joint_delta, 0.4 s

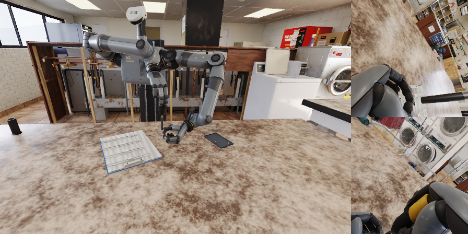R joints 106 10 -81 69 -105 58 -124, 481 289 1026, 2 4 -100, 83 56 4, 27, tips 17 27 123, 26 70 124, 6 70 124, -14 42 56. L joints 36 90 -85 96 -128 -40 -44, 481 289 859, 32 -95 0, -84 -28 47, 0, tips 18 -39 107, 24 -51 109, 6 -44 70, -13 -40 63. Torso joints 641. Base. Camera 1150 526 1245, -90 -23 -38, -26 97 2

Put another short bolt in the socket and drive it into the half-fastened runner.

R501501501502500501501485t504533487i500483495m499484493r500500500 L500495498495495488519500t500499500i500501499m500500500r500500500
